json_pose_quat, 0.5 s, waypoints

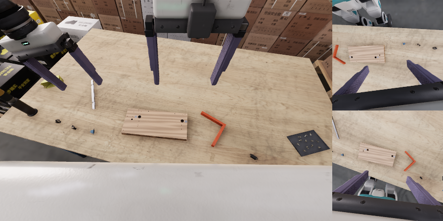R 370 -43 371, 0 0 -100, 0 -100 0, 128. L 435 291 280, -2 -20 -98, -2 98 -20, 128. Base. Camera 138 1 601, 52 1 -86, 1 -100 0
{"right": {"position": [0.370, -0.043, 0.371], "rotation": [0.000, -1.000, -0.001, 0.002], "gripper": 0.128}, "left": {"position": [0.435, 0.291, 0.280], "rotation": [0.013, 0.007, -0.995, 0.099], "gripper": 0.128}, "base": [0.000, 0.000, 0.000]}

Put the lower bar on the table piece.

{"left": {"position": [0.447, 0.297, 0.285], "rotation": [0.005, 0.001, -1.000, 0.018]}}
